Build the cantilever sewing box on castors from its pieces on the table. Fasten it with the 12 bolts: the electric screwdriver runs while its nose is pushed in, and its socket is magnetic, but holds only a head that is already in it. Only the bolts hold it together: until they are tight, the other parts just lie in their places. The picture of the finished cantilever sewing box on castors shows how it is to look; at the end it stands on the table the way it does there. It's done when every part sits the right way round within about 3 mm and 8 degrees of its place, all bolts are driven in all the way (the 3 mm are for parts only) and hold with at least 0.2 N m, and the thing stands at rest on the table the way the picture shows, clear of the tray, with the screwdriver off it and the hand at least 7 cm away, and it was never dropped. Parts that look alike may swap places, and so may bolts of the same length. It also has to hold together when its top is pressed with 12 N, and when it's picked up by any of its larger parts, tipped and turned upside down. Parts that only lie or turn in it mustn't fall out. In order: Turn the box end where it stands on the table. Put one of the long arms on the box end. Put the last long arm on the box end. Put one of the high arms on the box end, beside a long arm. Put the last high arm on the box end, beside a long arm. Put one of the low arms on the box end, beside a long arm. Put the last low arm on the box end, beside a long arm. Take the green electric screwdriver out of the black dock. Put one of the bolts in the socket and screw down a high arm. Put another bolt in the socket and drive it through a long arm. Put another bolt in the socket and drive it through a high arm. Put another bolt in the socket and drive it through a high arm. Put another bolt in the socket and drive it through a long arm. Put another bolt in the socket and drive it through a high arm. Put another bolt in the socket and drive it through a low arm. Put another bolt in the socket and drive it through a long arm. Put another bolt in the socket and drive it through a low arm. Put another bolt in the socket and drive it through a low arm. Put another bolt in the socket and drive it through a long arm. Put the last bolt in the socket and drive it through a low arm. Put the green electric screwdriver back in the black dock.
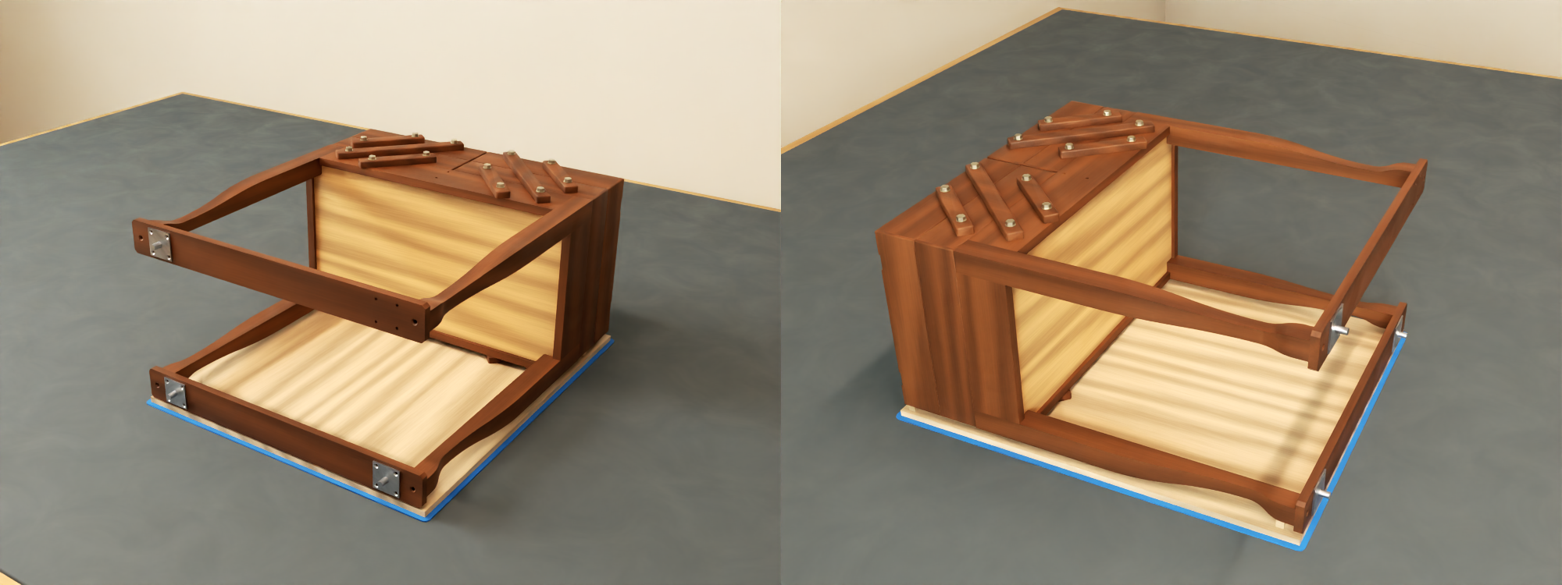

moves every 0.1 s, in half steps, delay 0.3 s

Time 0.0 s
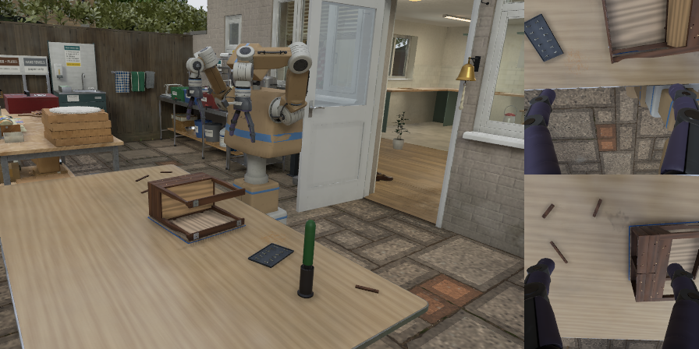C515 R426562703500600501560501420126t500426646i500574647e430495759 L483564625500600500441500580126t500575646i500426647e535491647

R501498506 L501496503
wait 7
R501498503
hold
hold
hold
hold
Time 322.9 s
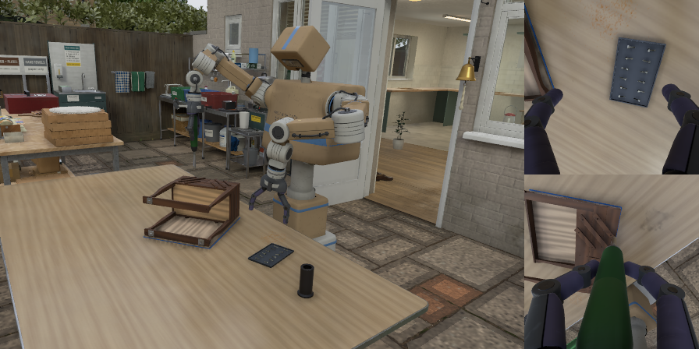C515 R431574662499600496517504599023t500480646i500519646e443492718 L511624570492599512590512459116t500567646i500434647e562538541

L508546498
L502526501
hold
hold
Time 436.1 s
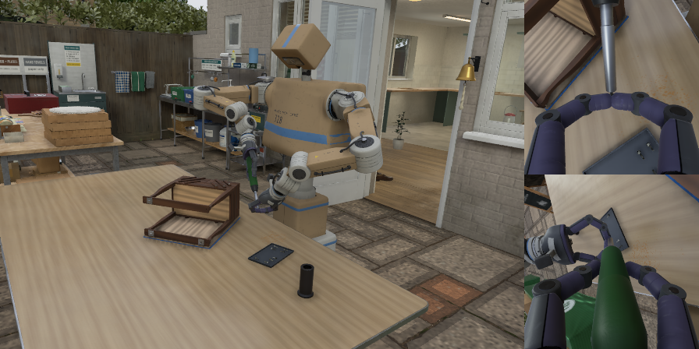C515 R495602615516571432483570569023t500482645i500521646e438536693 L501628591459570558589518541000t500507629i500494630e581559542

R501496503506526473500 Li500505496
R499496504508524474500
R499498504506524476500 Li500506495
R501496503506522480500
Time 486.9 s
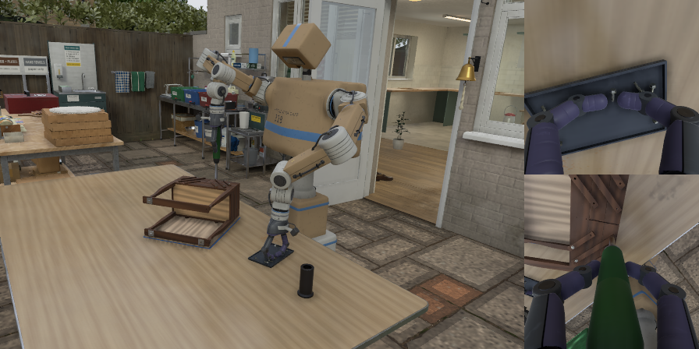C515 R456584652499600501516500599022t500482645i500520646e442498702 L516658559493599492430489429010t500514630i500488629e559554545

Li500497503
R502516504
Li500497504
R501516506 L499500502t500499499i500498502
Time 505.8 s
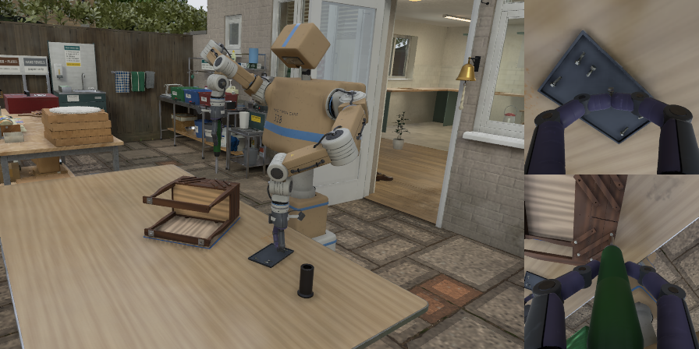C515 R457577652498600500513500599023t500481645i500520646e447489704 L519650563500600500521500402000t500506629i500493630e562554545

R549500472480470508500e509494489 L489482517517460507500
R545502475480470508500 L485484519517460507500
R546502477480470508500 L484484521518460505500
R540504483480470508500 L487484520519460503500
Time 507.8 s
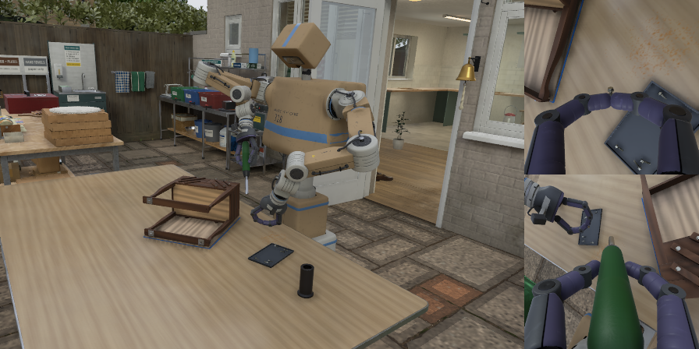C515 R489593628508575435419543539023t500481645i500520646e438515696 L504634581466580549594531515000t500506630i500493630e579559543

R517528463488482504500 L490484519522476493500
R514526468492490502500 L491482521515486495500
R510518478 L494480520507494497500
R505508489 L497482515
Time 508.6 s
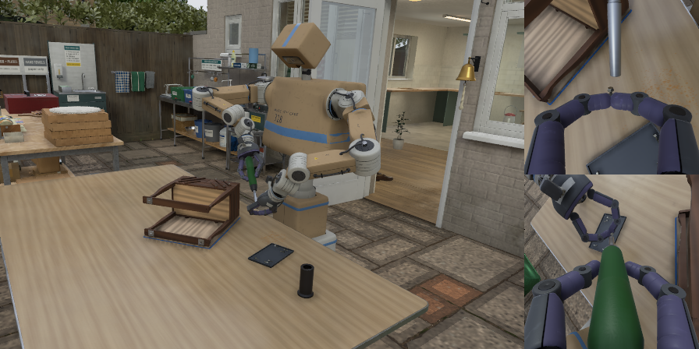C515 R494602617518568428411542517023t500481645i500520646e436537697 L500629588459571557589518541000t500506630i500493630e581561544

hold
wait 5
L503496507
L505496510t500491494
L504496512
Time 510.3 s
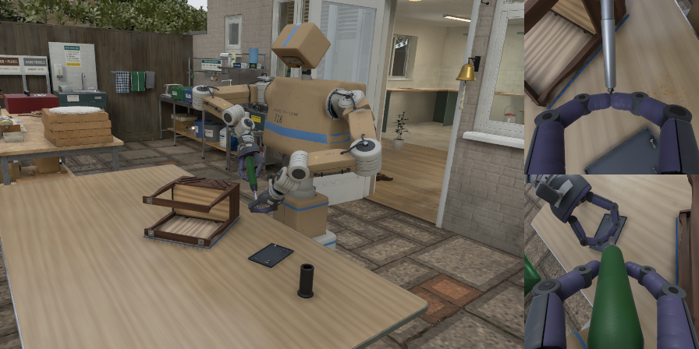C515 R494602617518567428411542517023t500481645i500520646e436536696 L500628590459571557589518541000t500506630i500493630e581562544

hold
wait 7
R501496503501504496500
R501496503502508489500
R501496503504516483500
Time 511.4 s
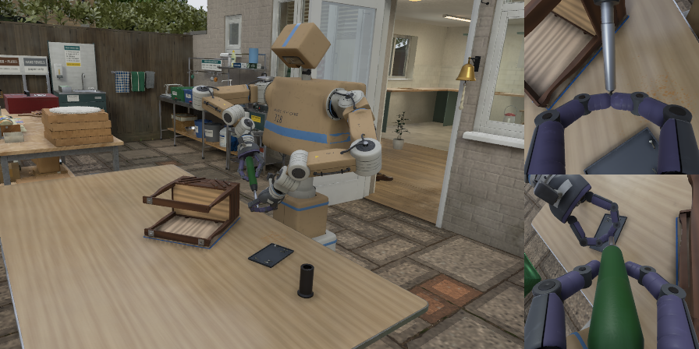C515 R494602617518567428411542517023t500481645i500520646e436537696 L501627591459571557589518541000t500506630i500493630e581562544

R501496503505522477500 L499498504
R501496503508526474500 Li500518486
R501494503509526472500
R501494503506526473500
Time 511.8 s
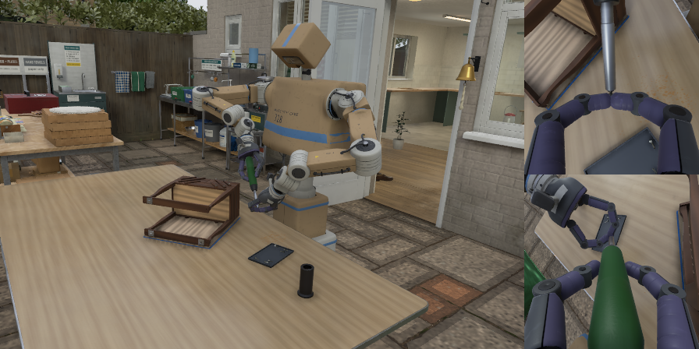C515 R494602617518567428418551527023t500481645i500520646e436537697 L500627591459571557589518541000t500506629i500493630e581562544

R501496503506526473500
R501496503506524476500
R501496503505520477500 Lt500492495i500516488
R501496503504516483500 Lt500495497i500512491
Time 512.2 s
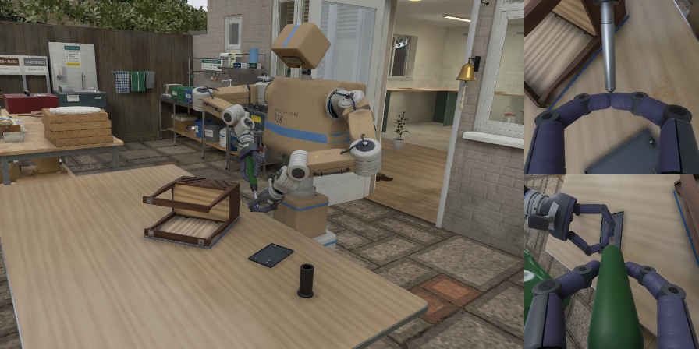C515 R494602616518568429437564544023t500481645i500520646e436538697 L500627591459571557589518541000t500506629i500493630e581562544

R501496503502510489500
R502496504501504496500 Li500513491
Lt500494497i500514490
Lt500494496i500514489
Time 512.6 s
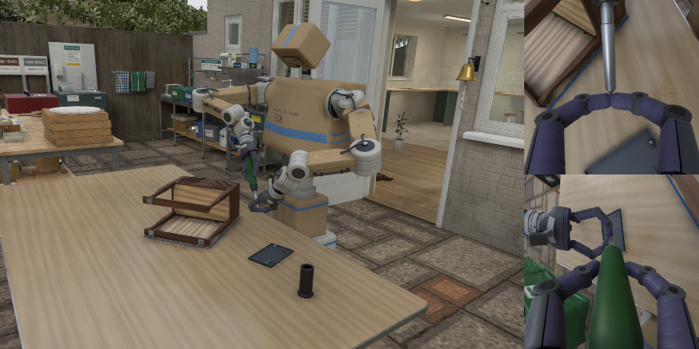C515 R494602616518568429451569553023t500481645i500520646e436539697 L500627591459571557589518541000t500506629i500493630e581562544

R501496503500500500500 Lt500493496i500515489
Li500515488
Lt500492495i500516487
Lt500494497i500513490
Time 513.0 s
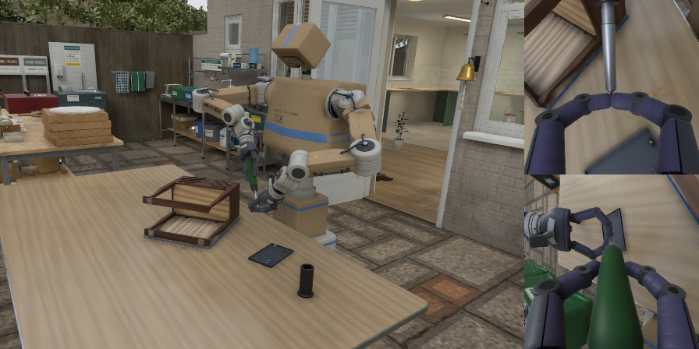C515 R494602616518568429452569554023t500481645i500520646e436539697 L500627591459571557589518541000t500506629i500494630e581562544

Lt500497499i500509493
Lt500499500i500506495
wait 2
Lt500498499i500507494
Li500507495
Lt500499500i500503498
Lt500501500i500499500
Lt500503500i500497500
L501498503t500505500i500495500
Lt500506500i500494500
hold
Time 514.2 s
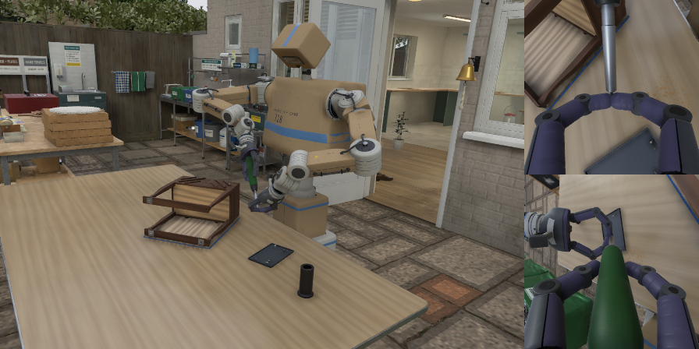C515 R494602616518568429452569554023t500481645i500520646e436539697 L500627591459571557589518541000t500507630i500493630e581562544

hold
hold
R501494506 L504502493
R499492509 L510506481499498497500
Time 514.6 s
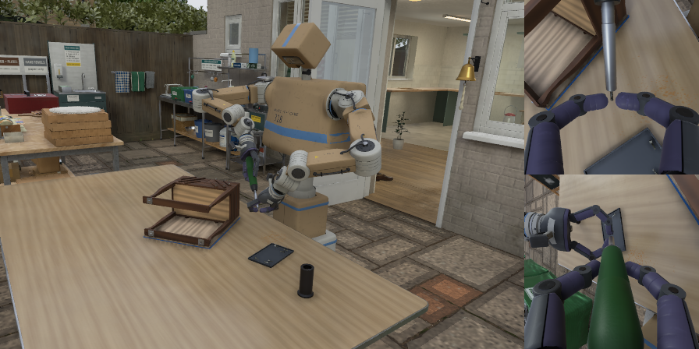C515 R494602616518568429452569554023t500481645i500520646e436539697 L500628591459571557589518541009t500513629i500487630e581562544

R498488513 L511508476497490491500t500500501
R496484517 L507508478495484482500
R494474524502502501500 L506510480494480477500
R490466529503504499500 L507510478493478474500
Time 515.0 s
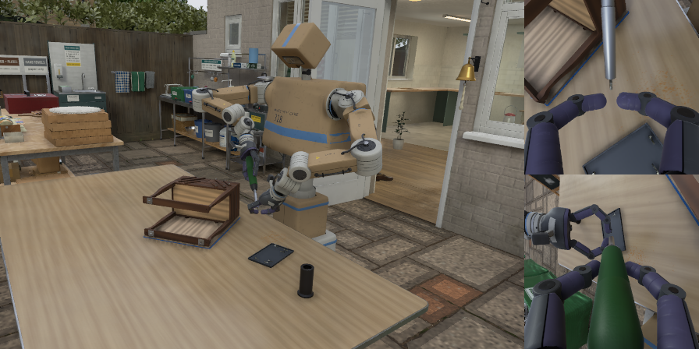C515 R494601617518568429452569554023t500481645i500520646e435539698 L502629588460573556589516543010t500514630i500487630e582561544

R487460530508508498500i500459476 L509512475491478473500
R484460525517514497500 L509514472492478476500
R480456520523518498500e520398477 L511516469492476476500
R477452516525522498500 L513516466492476476500e478490497
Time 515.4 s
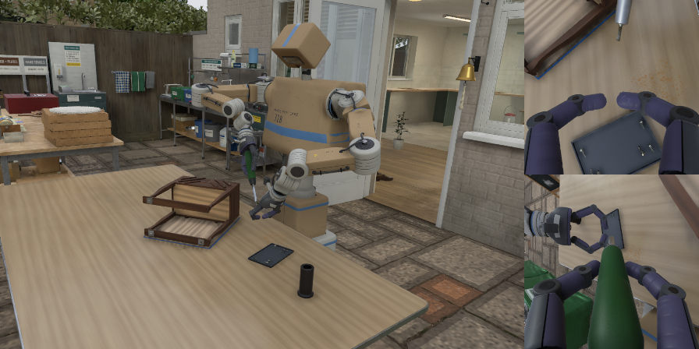C515 R492595622516570430454568557023t500481645i500520646e434531700 L503632582466581547583503556010t500514630i500487630e579560543

R475452517528522497500 L512516467489476476500
R472450520528524497500 L509516468488474478500
R470452521528524497500 L510516471488474478500
R468450520530526498500 L511514469488474478500
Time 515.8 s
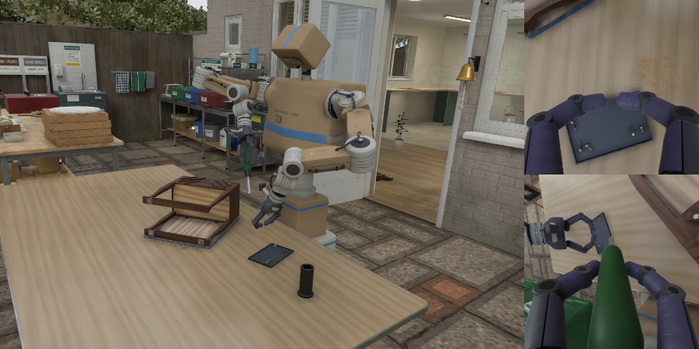C515 R487587626509581442464557574022t500481645i500520646e439511696 L506636574473589537571493570010t500513630i500487630e576559543

R466454516530524498500 L511514469487474480500
R463460516528524497500 L510516466486472481500
R460472517528524497500 L509516468486472481500
R456484519528526497500 L509516468487472484500
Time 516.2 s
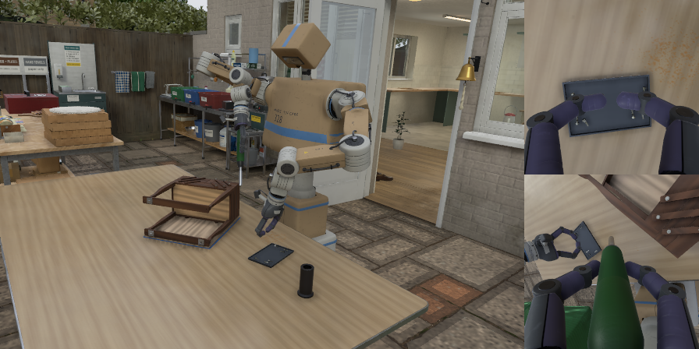C515 R480578630502591458479541589022t500481645i500520646e444499697 L508640567481595525556489582010t500513630i500487630e572559544

R450490522528526497500 L511514469485472483500
R447492523528524497500 L510512471484474485500
R444492523528524497500e523480484 L509510472484474485500
R445492522528522497500e529476481 L509512475484472487500
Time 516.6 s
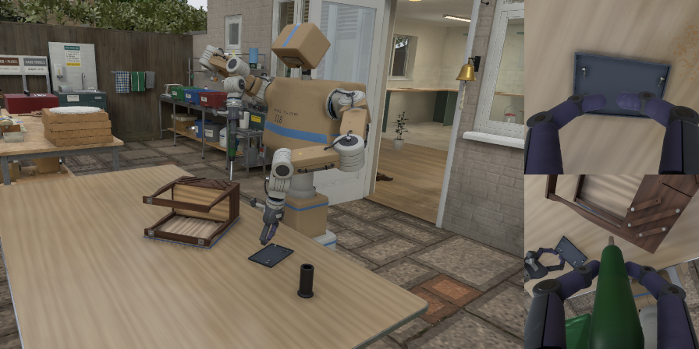C515 R471575634499597477496523597022t500481645i500520646e447495696 L510644560489598514537491593010t500513630i500487630e567559545

R448496521523520498500 L509516479486476488500
R457504522517516499500e513496484 L507522486489484491500
R469512522510510499500 L503524492493490496500
R481512518e502498501 L501522498
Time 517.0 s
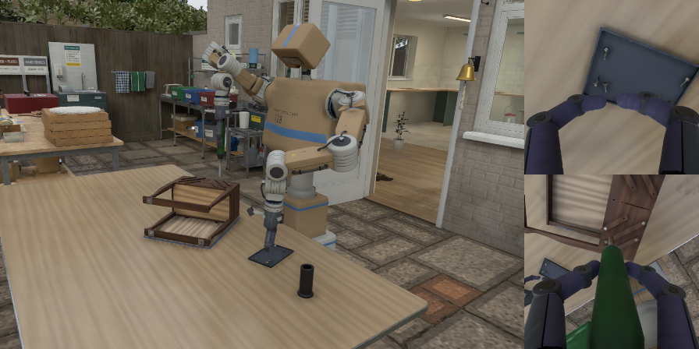C515 R459575638499600497512503599022t500481645i500520646e451491693 L512648553497600502518498598010t500513630i500487630e563560546

R493508514 L501512503
L501504503
hold
hold
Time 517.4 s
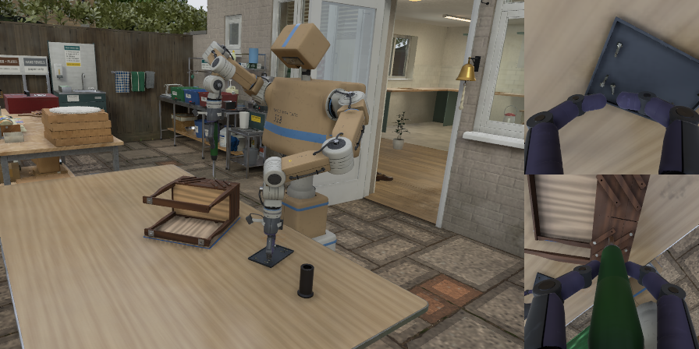C515 R454578641500600501517499599022t500481645i500520646e451491694 L512653552500600500514500599010t500513630i500487630e561562548

hold
hold
hold
hold
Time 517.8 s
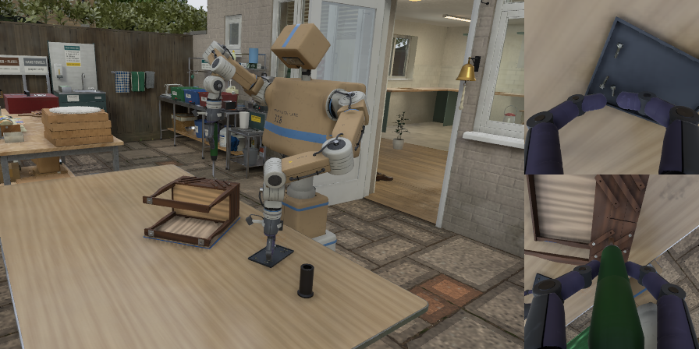C515 R454578641500600501517499599022t500481645i500520646e451491694 L512653552499600499514501599010t500513630i500487630e561562548

R501496503
R498496503
R494496506
R491498506
R494502506
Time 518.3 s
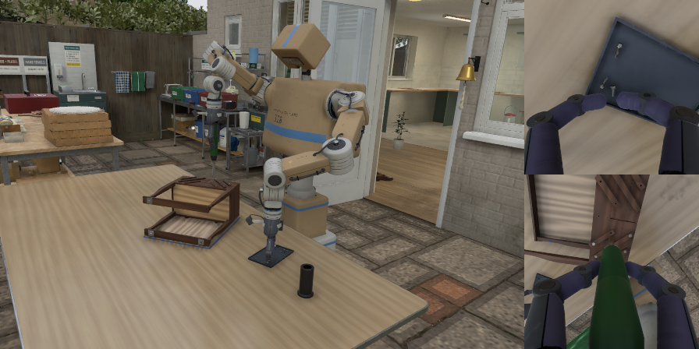C515 R454578641500600501517499599022t500481645i500520646e451491694 L512653552499600499514501599010t500513630i500487630e561562548

R498502503
R501502503
R502502504
R502502504
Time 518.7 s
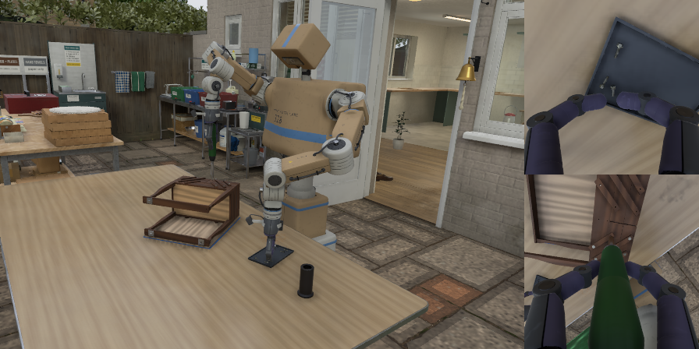C515 R452579642500600501517499599022t500481645i500520646e450491694 L512653552499600499514501599010t500513630i500487630e561562548

R502502504
R502502504
R501502503
R501502503
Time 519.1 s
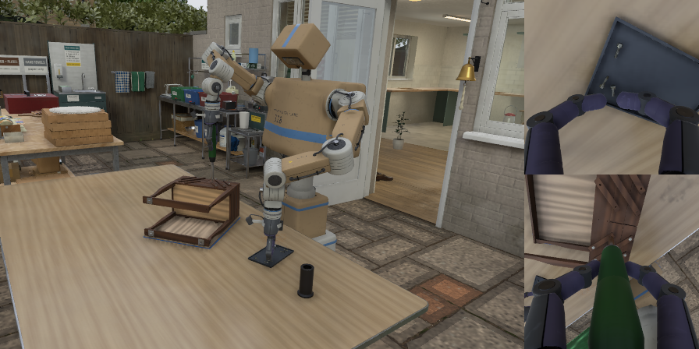C515 R453580642500600501517499599022t500481645i500520646e450492694 L512653552499600499514501599010t500513630i500487630e561562548

R501502503
L501496503
hold
hold
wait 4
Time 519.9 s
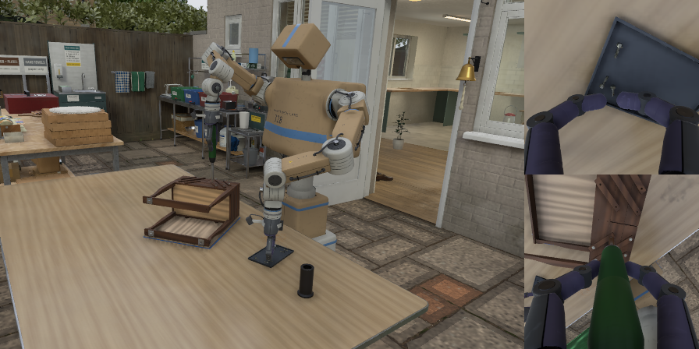C515 R453580642500600501517499599022t500481645i500520646e450492694 L512653552499600499514501599010t500513630i500487630e561562548

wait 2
R502498504
R502494504
R501494503
R501494503
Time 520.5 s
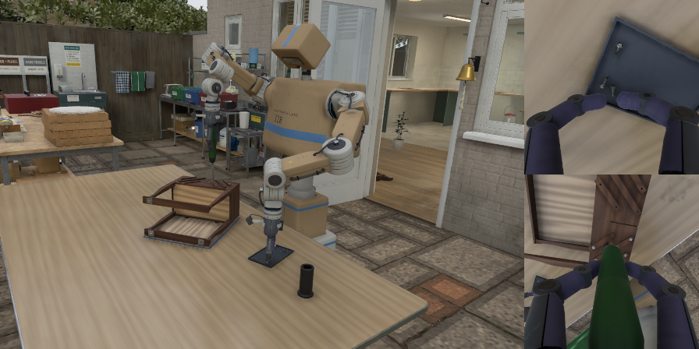C515 R453580642500600501517499599022t500481645i500520646e450492694 L512653552499600499514501599010t500513630i500487630e561562548

R499492504
hold
R502496504
R502500504
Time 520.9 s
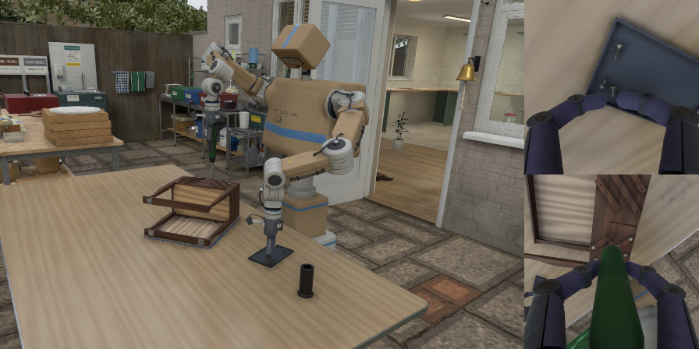C515 R453580642500600501517499599023t500481645i500520646e450492694 L512653552499600499514501599010t500513630i500487630e561562548

R501502503
R501502503
hold
R502502504
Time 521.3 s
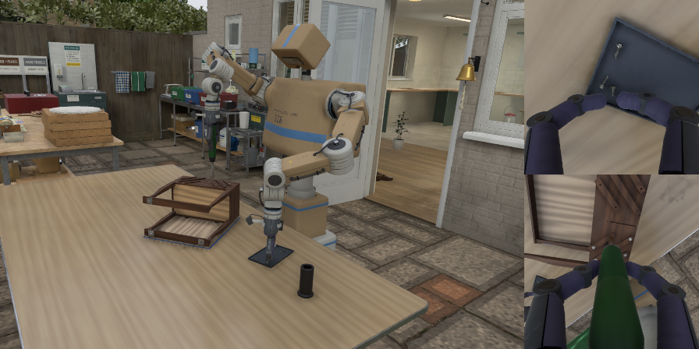C515 R453580642500600501517499599022t500481645i500520646e450492694 L512653552499600499514501599010t500513630i500487630e561562548

R501502503
hold
hold
hold
hold
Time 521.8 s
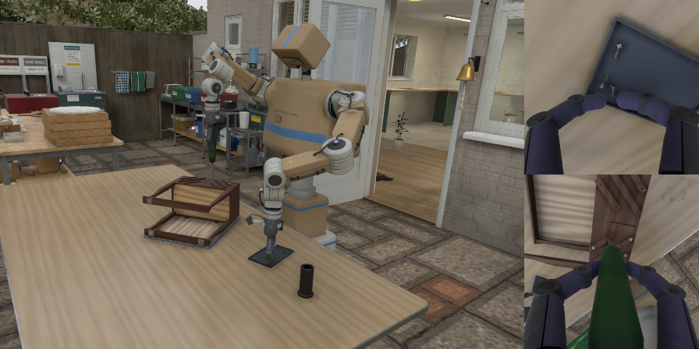C515 R453580642500600501517499599022t500481645i500520646e450492694 L512653552499600499514501599010t500513630i500487630e561562548

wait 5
R502498504
R502494504
R501492503
hold
hold
R502494504
hold
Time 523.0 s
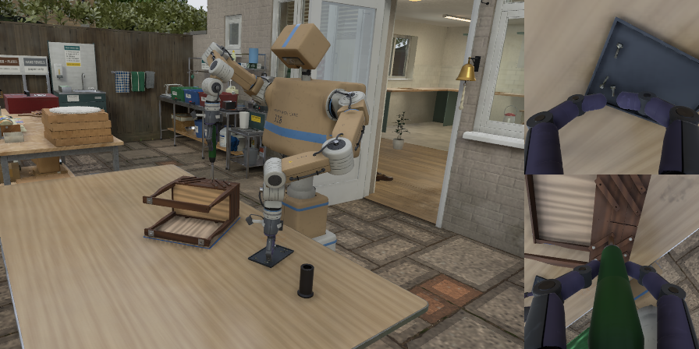C515 R452580641500600501517499599023t500481645i500520646e450492694 L512653552499600500514501599010t500513630i500487630e561562548

R501498503
R501502503
hold
R501500506
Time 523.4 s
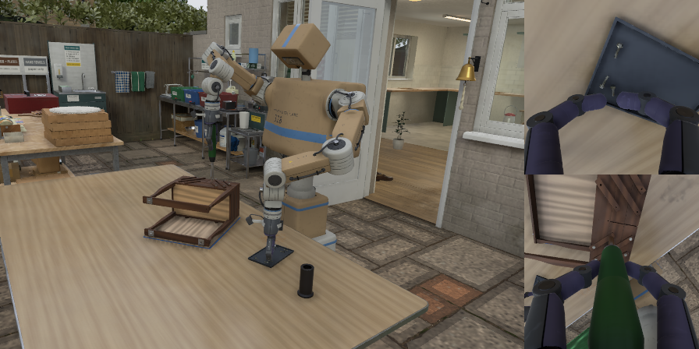C515 R452579641500600501517499599023t500481645i500520646e450492694 L512653552499600499514501599010t500513630i500487630e561562548

R501502506
hold
R501502503
hold
